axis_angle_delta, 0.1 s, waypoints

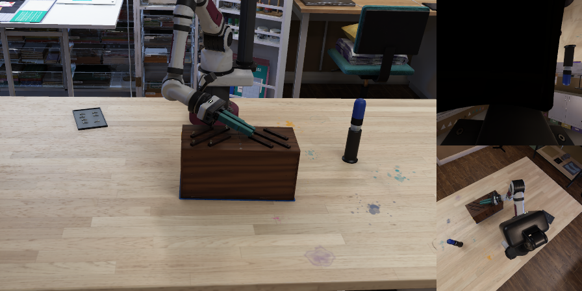R 428 54 174, 50 82 -28, -85 53 2, 6. Camera 1669 -161 808, -87 9 -48, 8 100 4

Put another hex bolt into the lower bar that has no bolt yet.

position: 0.1 0.0 0.0; rotation: -0.12 -0.19 -0.98 0.2; gripper: 1.3
